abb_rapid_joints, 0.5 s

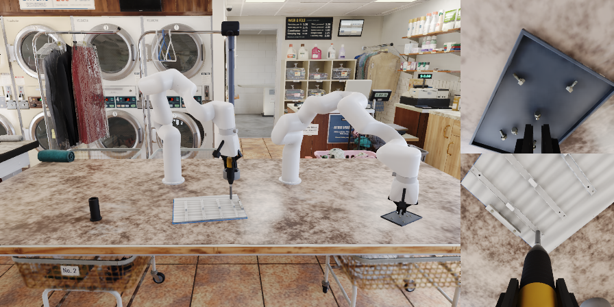R joints 118 -15 -69 129 -8 58 89, 338 -7 193, -11 8 -99, -57 -82 0, 36. L joints -24 41 -17 92 -2 53 -67, 500 724 41, -20 12 -97, -51 -86 0, 8. Camera 1715 -7 627, -96 0 -27, 0 100 0
T_ROB_R: MoveAbsJ [118.0,-15.5,-68.9,128.8,-7.8,57.6,89.0], vmax, fine, tool0;
T_ROB_R: g_MoveTo 35.8;
T_ROB_L: MoveAbsJ [-23.9,41.1,-17.1,92.1,-2.0,53.3,-66.8], vmax, fine, tool0;
T_ROB_L: g_MoveTo 8.0;

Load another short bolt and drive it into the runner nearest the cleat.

T_ROB_R: MoveAbsJ [117.9,-15.5,-68.7,128.8,-8.0,57.6,89.2], vmax, fine, tool0;
T_ROB_R: g_MoveTo 1.1;
T_ROB_L: MoveAbsJ [-22.7,42.8,-17.8,91.2,-3.5,53.4,-65.3], vmax, fine, tool0;
T_ROB_L: g_MoveTo 9.0;
